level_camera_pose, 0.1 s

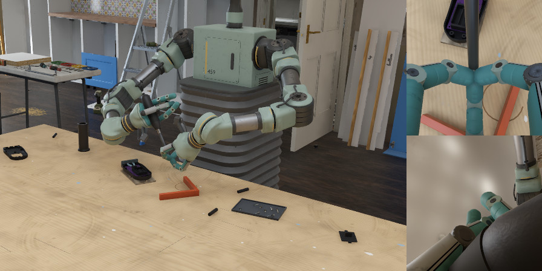R -95 408 1711, 84 -50 -20, 37 26 89, 25, tips 0 27 135, 11 11 155, -17 9 156. L -92 588 1656, -54 63 56, 41 -39 83, 0, tips 0 8 132, 6 -4 132, -6 -3 131. Base. Camera 689, 1 29 96, 100 -3 0
R476602678584450480537526589025t500500500i500500500m500500500 L477647664446563556541461583000t500500500i500500500m500500500 B500500500

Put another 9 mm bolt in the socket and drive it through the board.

R477600677586454479536525590028t503508493i500497500m500496500 Lt500497498i497503497m503501498
